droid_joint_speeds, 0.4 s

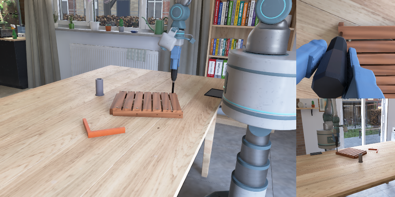R joints 3 32 134 2 13 -12, 420 -22 175, 4 1 -100, -10 100 0, 29. Torso joints 285. Base. Camera 65 1122 405, 37 -87 -32, -92 -40 3

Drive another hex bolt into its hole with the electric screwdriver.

[0.00, 0.00, 0.00, 0.00, 0.00, 0.00, 1.00, 0.000, 0.000, 0.000, 0.000]
